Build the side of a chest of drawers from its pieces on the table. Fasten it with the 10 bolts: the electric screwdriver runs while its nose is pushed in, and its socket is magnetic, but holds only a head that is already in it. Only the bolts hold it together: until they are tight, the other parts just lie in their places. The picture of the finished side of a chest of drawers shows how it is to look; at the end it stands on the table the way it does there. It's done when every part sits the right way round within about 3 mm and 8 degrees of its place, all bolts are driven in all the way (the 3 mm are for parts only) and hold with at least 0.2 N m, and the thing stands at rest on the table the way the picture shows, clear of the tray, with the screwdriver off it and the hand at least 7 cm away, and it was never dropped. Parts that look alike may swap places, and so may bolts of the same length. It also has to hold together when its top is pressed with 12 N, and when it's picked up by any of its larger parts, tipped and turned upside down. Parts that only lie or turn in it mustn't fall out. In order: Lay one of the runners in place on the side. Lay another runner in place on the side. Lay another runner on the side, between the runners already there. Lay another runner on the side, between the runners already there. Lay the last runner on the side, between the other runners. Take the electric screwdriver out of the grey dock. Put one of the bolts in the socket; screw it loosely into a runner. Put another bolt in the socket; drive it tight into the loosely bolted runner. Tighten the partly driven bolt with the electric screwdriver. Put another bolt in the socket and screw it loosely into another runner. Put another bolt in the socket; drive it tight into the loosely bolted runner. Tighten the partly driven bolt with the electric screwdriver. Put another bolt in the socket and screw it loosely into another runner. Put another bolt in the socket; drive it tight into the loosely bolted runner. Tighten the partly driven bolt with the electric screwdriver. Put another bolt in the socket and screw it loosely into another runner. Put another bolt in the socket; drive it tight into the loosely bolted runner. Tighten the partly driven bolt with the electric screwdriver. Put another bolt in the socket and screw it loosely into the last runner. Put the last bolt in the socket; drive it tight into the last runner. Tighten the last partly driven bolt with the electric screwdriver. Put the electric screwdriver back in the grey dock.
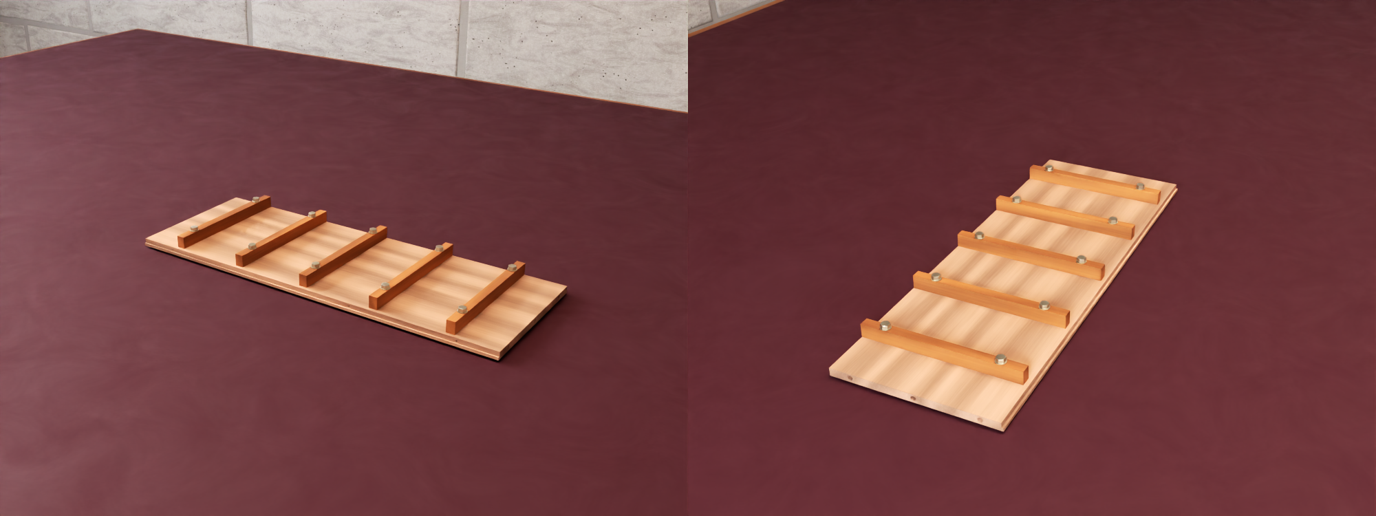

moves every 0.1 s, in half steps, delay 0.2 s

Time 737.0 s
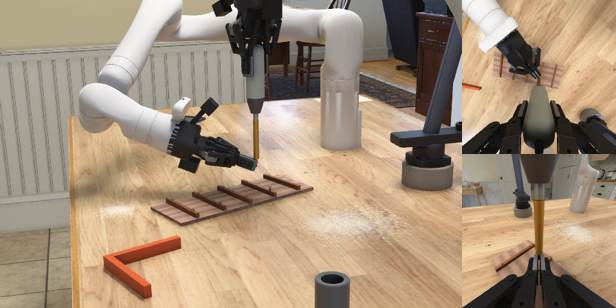C515 R504596580594533488487500401002e458528651 L506548579500600499569500572036e558445524

L500498500502532499500
L500498500500520500500
L500498500502500499500
L500498500502490499500
hold
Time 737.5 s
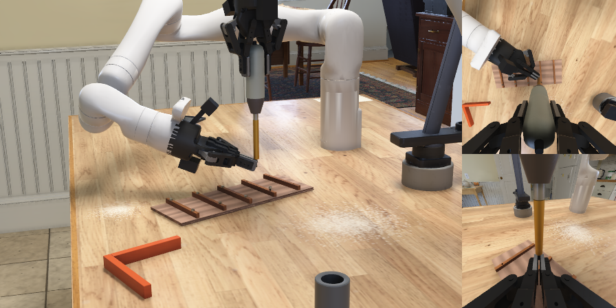C515 R504596580594533487487500401002e458528651 L506548579500600499586500551036e556445522

L501498502500498500500
hold
hold
hold
hold
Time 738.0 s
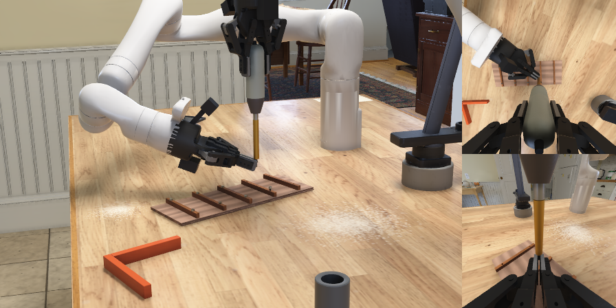C515 R504596580594533488487500401002e458528651 L506548579500600499584500555036e556445522

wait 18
R500502500500500500514
R500502500500500500504
hold
R500500500 L499498498
hold
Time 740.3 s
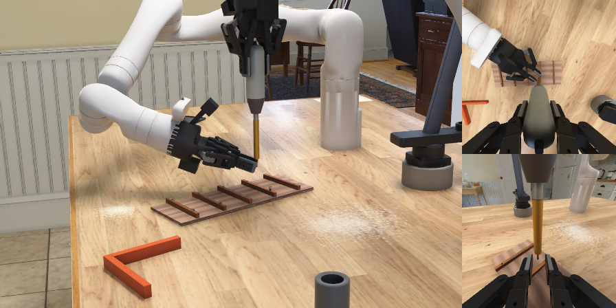C515 R504596580594533488487500401018e458528651 L506548579500600500584500555036e556445522

hold
R498500501 L500496500
R490502501 L500494500
R485506501501500504500 L500492500
R484514501502500514500
R487520500504500524500
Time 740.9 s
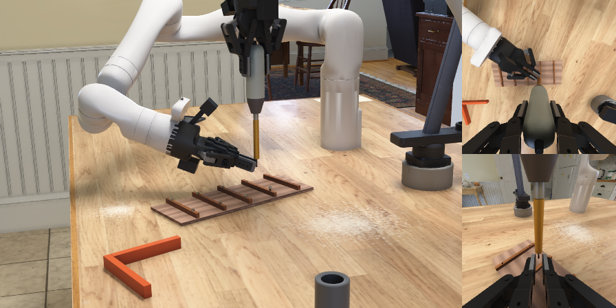C515 R503596580594533487487500401010e458529651 L506548579500600500584500555036e556445522

R490526501504500530500
R494528502503500528500 L499498503
R496526501502500520500 L498500507
R499524503502500512500 L495504516
R500518500 L490508528
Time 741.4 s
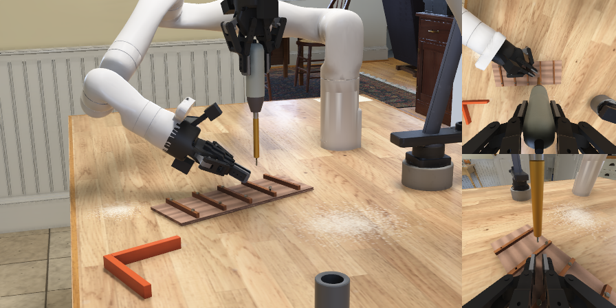C515 R500602580585551489487500401010e460519651 L506547579500600500584500555036e557445522

R498512501 L486512536
R501510502 L485516538
R501508502 L485520532
R501510502 L487524519
L492526509
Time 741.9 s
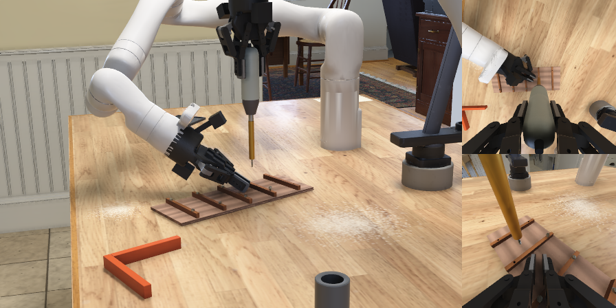C515 R500606580582556489487500401010e460518650 L504550586501600500584500555036e551448528

L496522501
L498516501
L499510498
L500504500
L500500500
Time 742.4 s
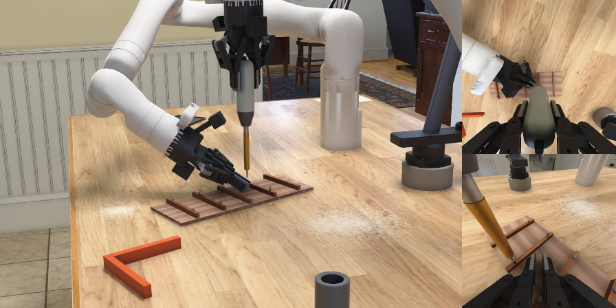C515 R500606580583555489487499401010e460519650 L502557589500600500584500555036e548451530

hold
hold
hold
hold
hold
hold
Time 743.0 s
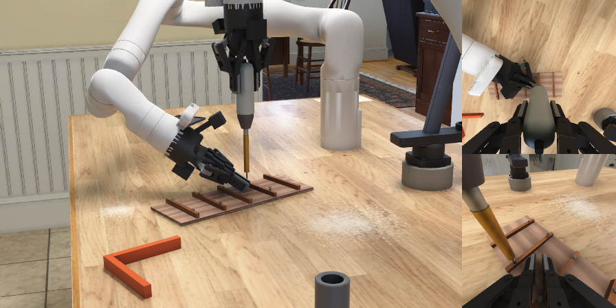C515 R500606580583555489487499401010e460519650 L502558589500600500584500555036e547451530

hold
hold
hold
hold
hold
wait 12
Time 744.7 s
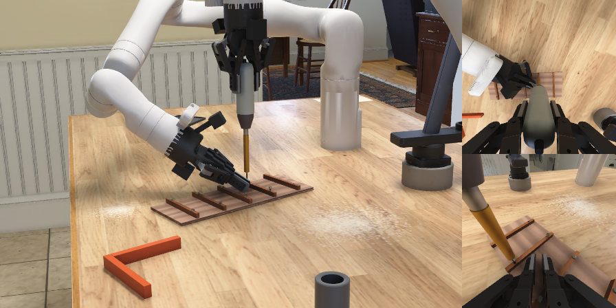C515 R500606580583555489487499401010e460519650 L502557589500600500584500555036e548451530

hold
hold
hold
hold
hold
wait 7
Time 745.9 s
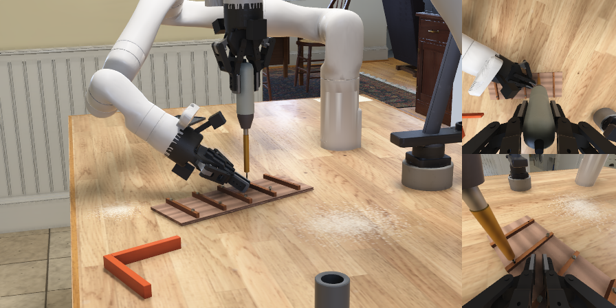C515 R500606580583555489487499401010e460519650 L502557589500600500584500555036e548451530

hold
hold
hold
hold
hold
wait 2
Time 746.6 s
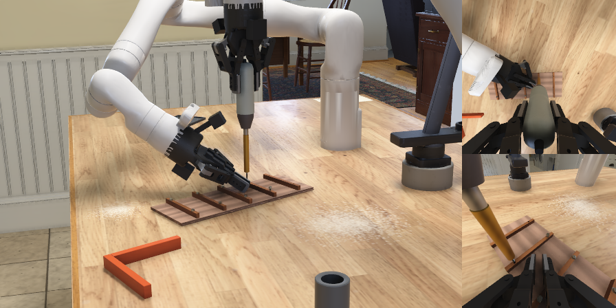C515 R500606580583555489487499401010e460519650 L502557589500600500584500555036e548451530

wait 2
L497498499
L497500499
hold
L500500500
L500500500
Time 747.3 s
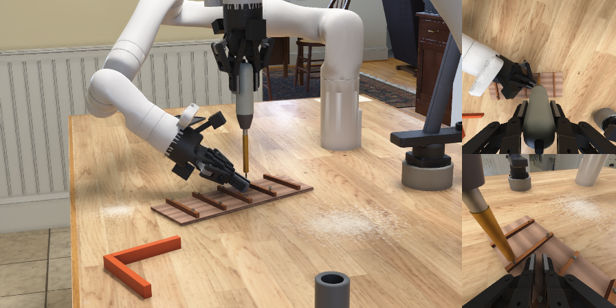C515 R500606580583555489487499401010e460519650 L501558589500600500584500555036e547451530

L500502500
hold
L502502499
hold
hold
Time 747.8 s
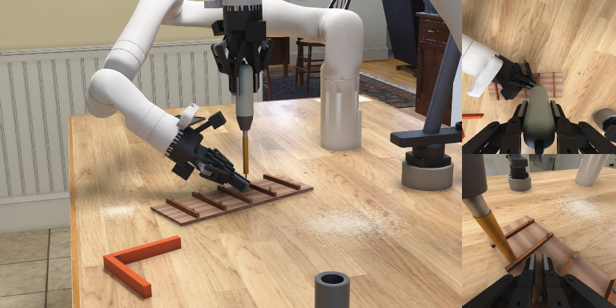C515 R500606580583555489487499401010e460519650 L501558589500600500584500555036e547451531

L500502500
hold
hold
hold
hold
hold
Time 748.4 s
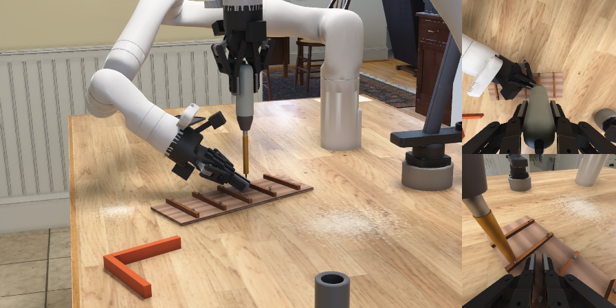C515 R500606580583555489487499401010e460519650 L501558589500600500584500555036e547451531

hold
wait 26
L500498500
L500496500
L500496500
hold
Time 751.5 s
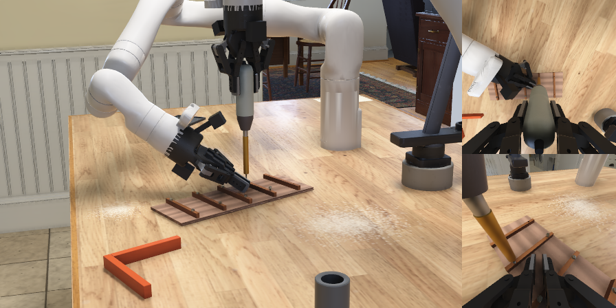C515 R500606580583555489487499401010e460519650 L501558589500600500584500555036e547451531

hold
L500498500
L500500500
L500502500
L498502501
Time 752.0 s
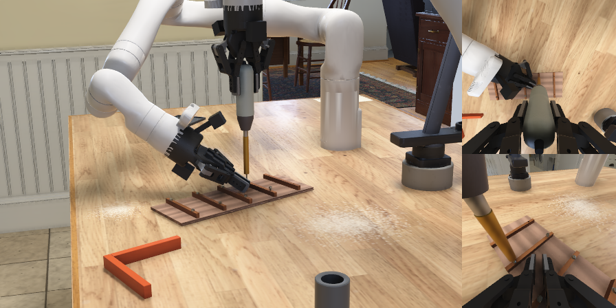C515 R500606580583555489487499401010e460519650 L501558589500600500584500555036e547451531

hold
hold
hold
hold
hold
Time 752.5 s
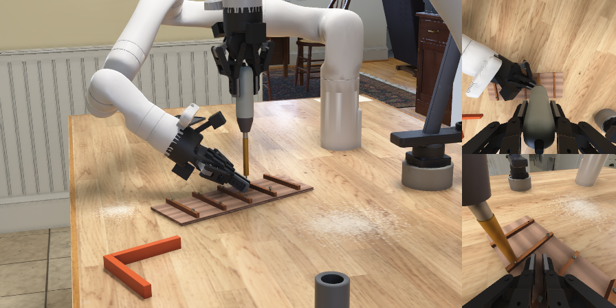C515 R500606580583555489487499401010e460519650 L501559589500600500584500555036e547452531

hold
hold
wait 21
L500500500
L500502500
L502504499
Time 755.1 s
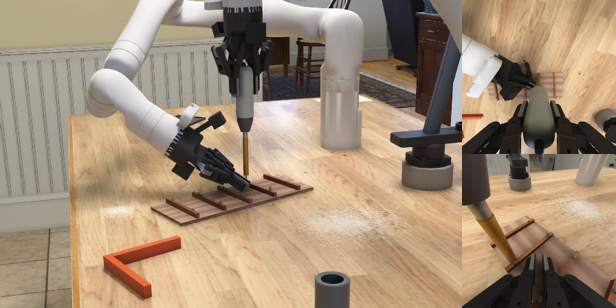C515 R500606580583555489487499401010e460519650 L501559589500600500584500555036e547451531

hold
L501502502
L501500502
hold
L500500500
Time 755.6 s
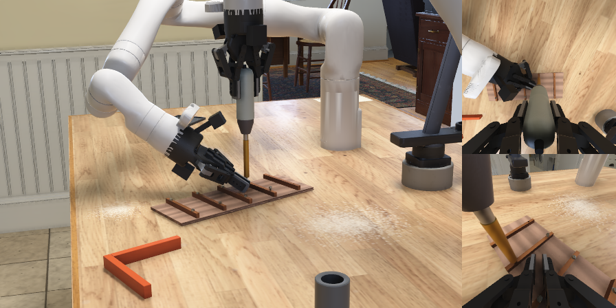C515 R500606580583555489487499401010e460519650 L501560589500600500584500555036e547452531

L498500501
L497500499
L499500496
L501500496
L504500499
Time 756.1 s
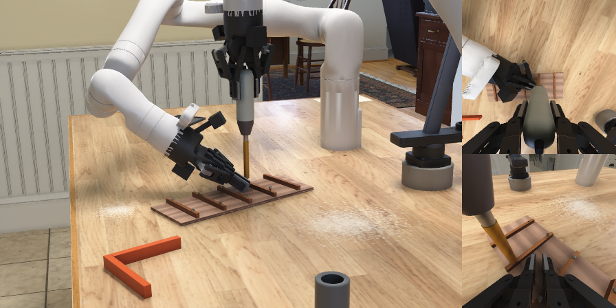C515 R500606580583555489487499401010e460519650 L501561589500600500584500555036e546452531

L503500503
hold
L499500503
L496500499
L497500497
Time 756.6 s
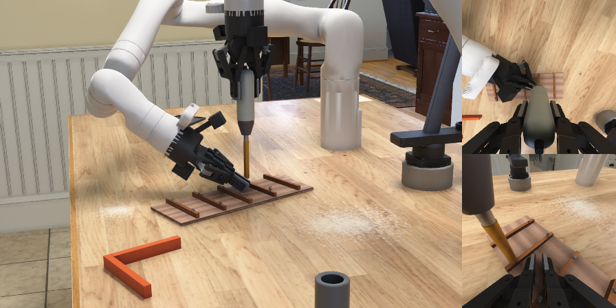C515 R500606580583555489487499401010e460519650 L502561589500600500584500555036e547452531

L499498496
hold
L502498499
hold
hold
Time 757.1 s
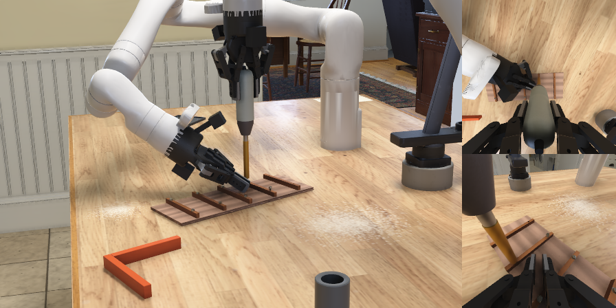C515 R500606580583555489487499401010e460519650 L501561589501600500584499555036e546452531

hold
hold
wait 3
L500498500498500501500
hold
hold
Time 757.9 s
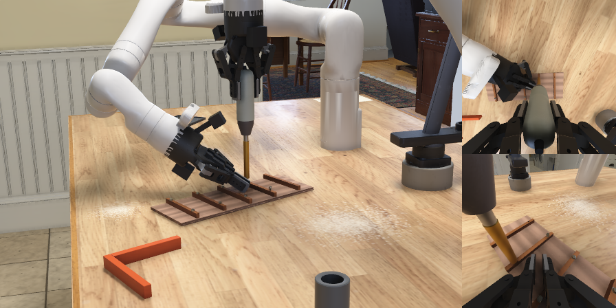C515 R500606580583555489487499401010e460519650 L502561589500600500584500555036e547452531

hold
hold
hold
hold
hold
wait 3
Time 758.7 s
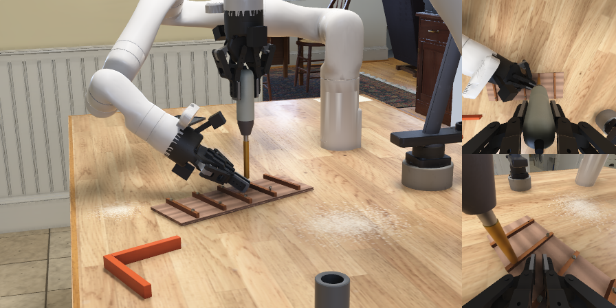C515 R500606580583555489487499401010e460519650 L502561589500600500584500555036e547452531

hold
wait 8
L500500500
L500502500
L502506499
L503510497
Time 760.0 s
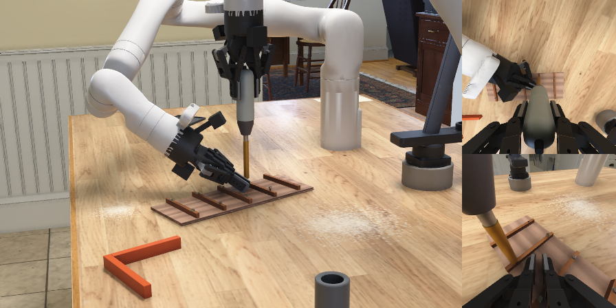C515 R500606580583555489487499401010e460519650 L501561589500600500584500555036e547452531

hold
L501510497
L501510497
hold
L503510495
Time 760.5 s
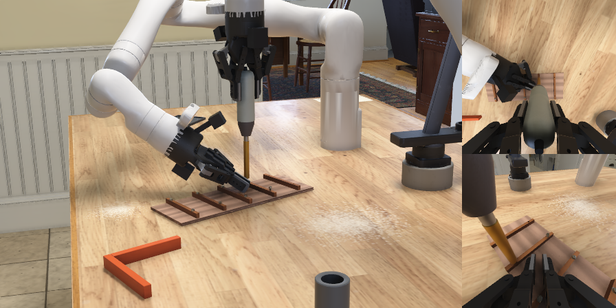C515 R500606580583555489487499401010e460519650 L502561589500600500584500555036e547451531

L503512495
L501512497
L501512497
hold
hold
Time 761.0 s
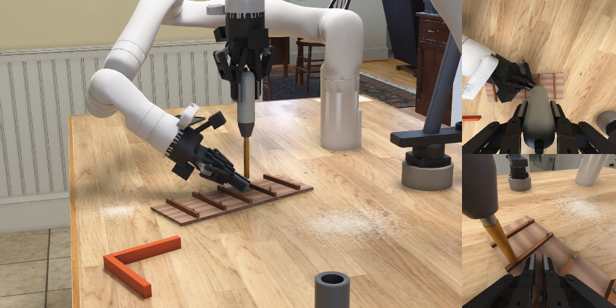C515 R500606580583555489487499401010e460519650 L502562589500600500584500555036e547451531

hold
L501512497
L503514497
hold
hold
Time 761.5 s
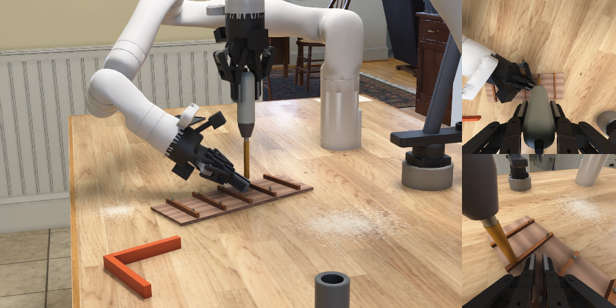C515 R500606580583555489487499401010e460519650 L502562589499600500584500555036e547451531

hold
L501512496
hold
hold
L501514497
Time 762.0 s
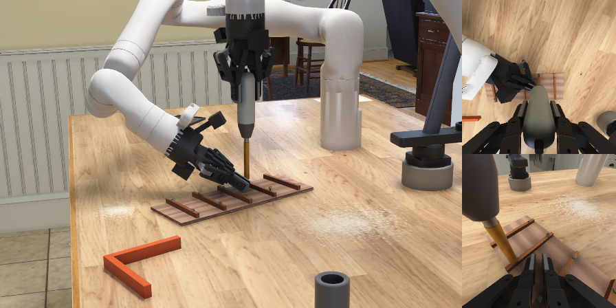C515 R500606580583555489487499401010e460519650 L502562589499600500584500555036e547451531

hold
L503512497
hold
hold
L501512497
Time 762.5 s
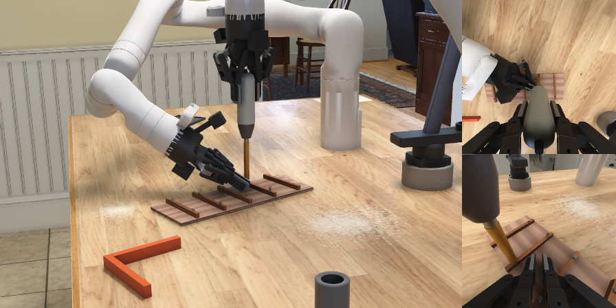C515 R500606580583555489487499401010e460519650 L502562589499600500584500555036e547452531

hold
hold
L503514495
hold
hold
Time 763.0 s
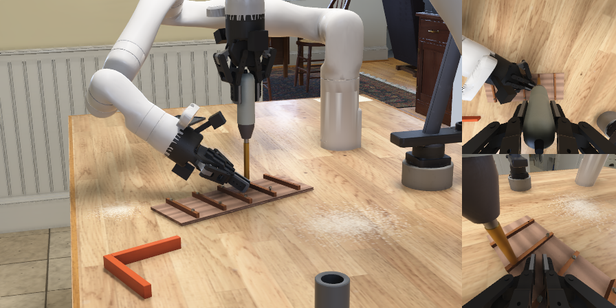C515 R500606580583555489487499401010e460519650 L502563589499600500584500555036e547452531

L501512497
hold
hold
hold
L503512495
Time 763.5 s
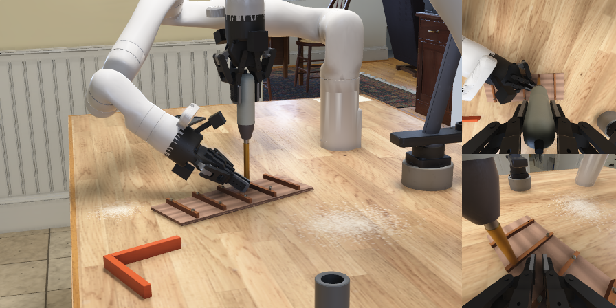C515 R500606580583555489487499401010e460519650 L502563589500600500584500555036e547452531

hold
hold
L501512497
L501514497
hold
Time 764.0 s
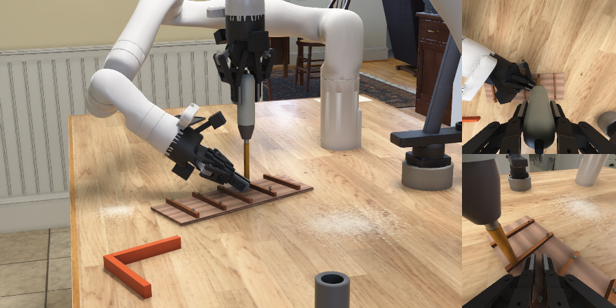C515 R500606580583555489487499401010e460519650 L502563589499600501584500555036e547451531

hold
hold
hold
hold
L503514497
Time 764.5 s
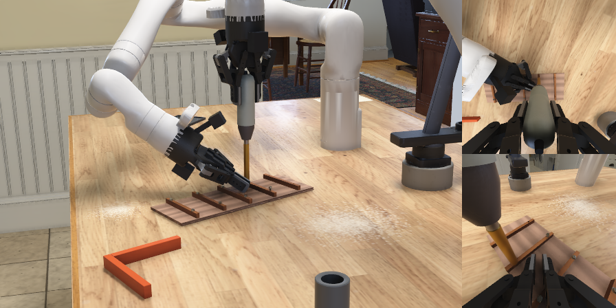C515 R500606580583555489487499401010e460519650 L502563589500600500584500555036e547452531

hold
hold
hold
hold
hold
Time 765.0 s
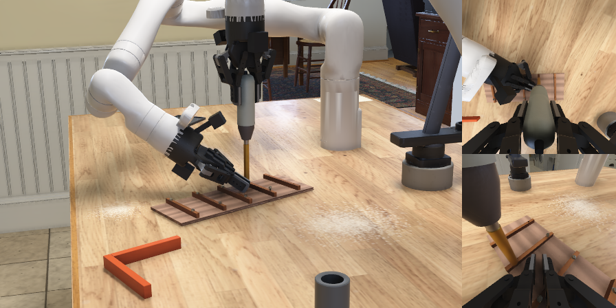C515 R500606580583555489487499401010e460519650 L502563589500600500583500556036e547452531

hold
hold
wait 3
Le501502510
hold
hold
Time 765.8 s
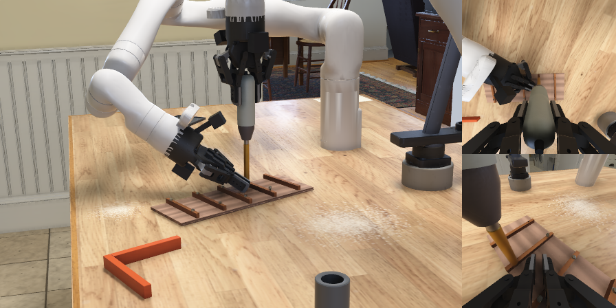C515 R500606580583555489487499401010e460519650 L502563589499600500584500555036e547452531

hold
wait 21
L501510497
L499504498
L497496499
L497490499
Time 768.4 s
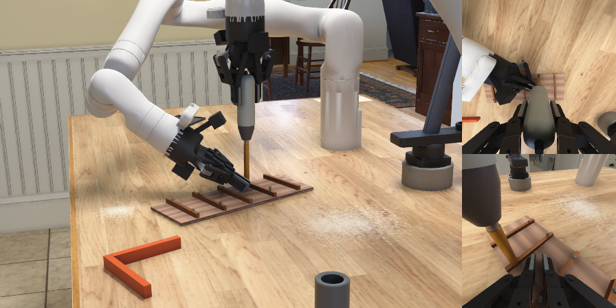C515 R500606580583555489487499401010e460519650 L502563589499600500584500555036e547452532

L500484500
L500476500
L500472500
L502482499
L504488494
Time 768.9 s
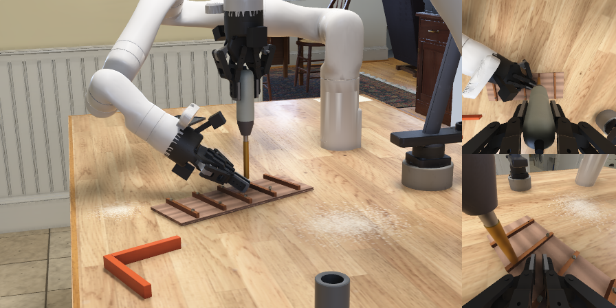C515 R500606580583555489487499401010e460519650 L502561589500600500583500555036e548451531

L512494484
L519498473
L523498467
L524498465
L526500462
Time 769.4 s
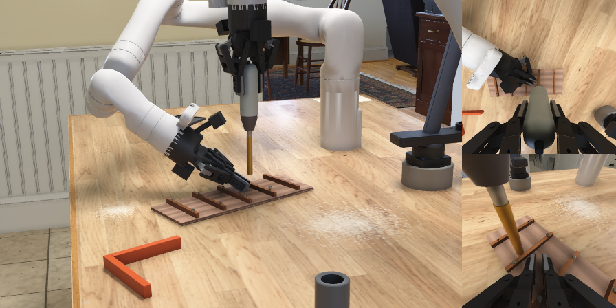C515 R500606580583555489487499401010e460519650 L504558586500600499584500555036e551449529

L525498467
L522498470
L517500475
L513502483
L509504489
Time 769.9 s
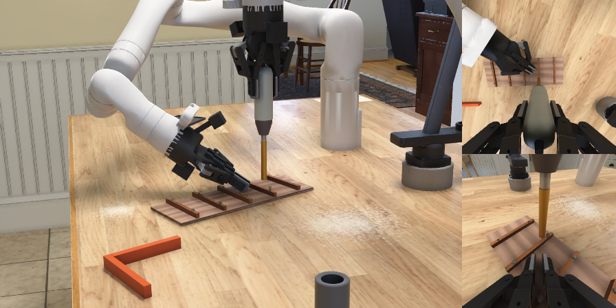C515 R500606580583555489487499401010e460519650 L510558577500600500584501555036e558444523

L503502495
L499502498
hold
L500500500
hold
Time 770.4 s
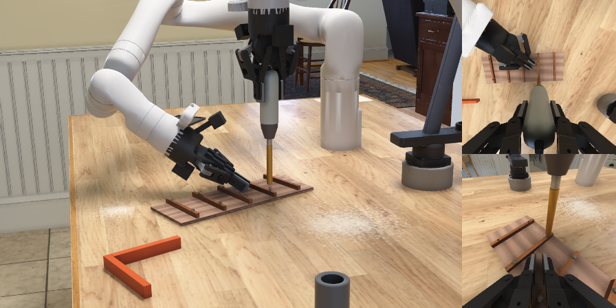C515 R500606580583555489487499401010e460519650 L512559574500600499584500555036e559444521

hold
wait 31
L501500502
hold
L500502500
hold
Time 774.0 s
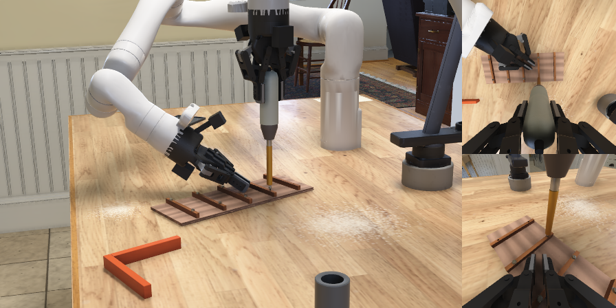C515 R500606580583555489487499401010e460519650 L512560574500600499584500555036e559444521

L500502500
hold
hold
L500500500
hold
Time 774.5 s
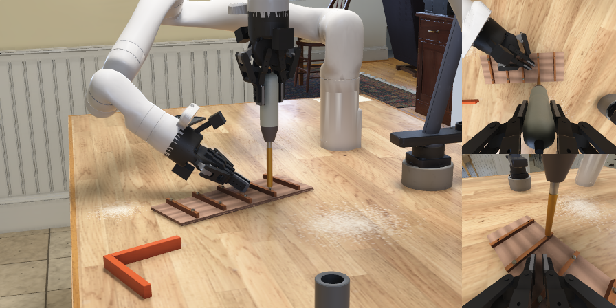C515 R500606580583555489487499401010e460519650 L512560574500600499584500555036e559444522

L502502499
hold
hold
hold
hold
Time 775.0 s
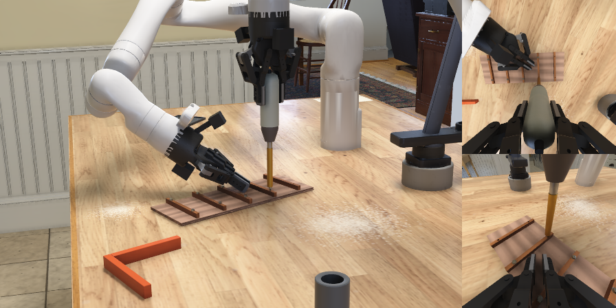C515 R500606580583555489487499401010e460519650 L513561574500600499584500555036e559444522

hold
hold
hold
hold
hold
hold
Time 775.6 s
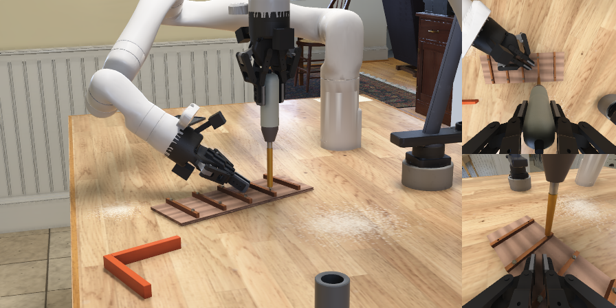C515 R500606580583555489487499401010e460519650 L513561574500600499584501555036e559444521

hold
hold
hold
hold
hold
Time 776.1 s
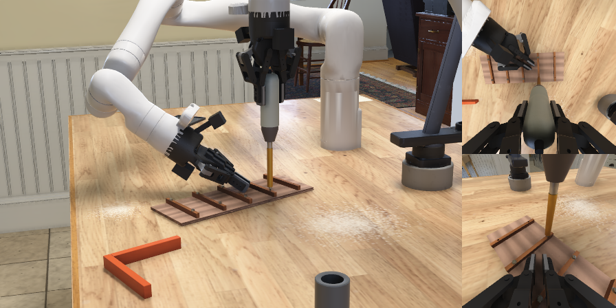C515 R500606580583555489487499401010e460519650 L513561574500600499584501555036e559444521

hold
hold
hold
hold
hold
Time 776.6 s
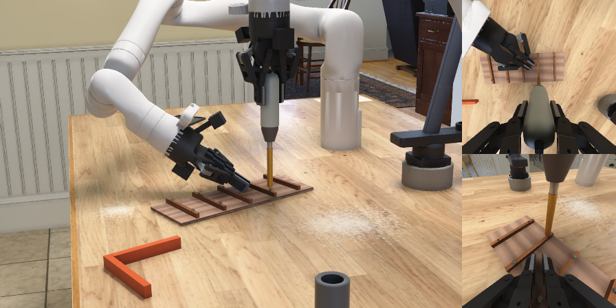C515 R500606580583555489487499401010e460519650 L513561574500600499584501555036e559444521

hold
hold
hold
hold
hold
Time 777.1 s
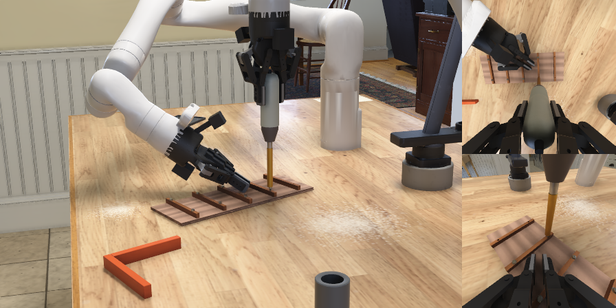C515 R500606580583555489487499401010e460519650 L513561574500600499584501555036e559444521

hold
hold
hold
hold
hold
